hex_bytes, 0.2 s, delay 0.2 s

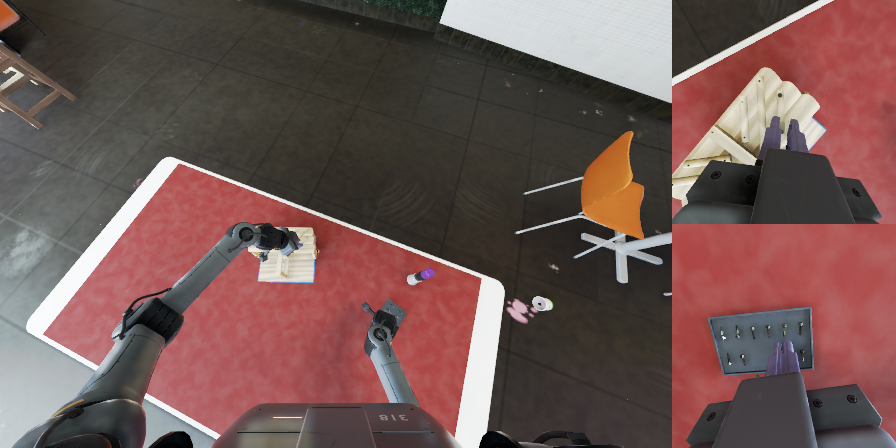R 196 1021 -56, 17 98 -9, -56 2 -83, 2. L -155 873 255, 32 93 18, 49 0 -87, 13. Base. Head 0 69. Camera 1050, 0 93 36, 100 0 0

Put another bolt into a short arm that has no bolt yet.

6B070666097F5EA79DFE990886B6EF82992E928DC1800800800800800
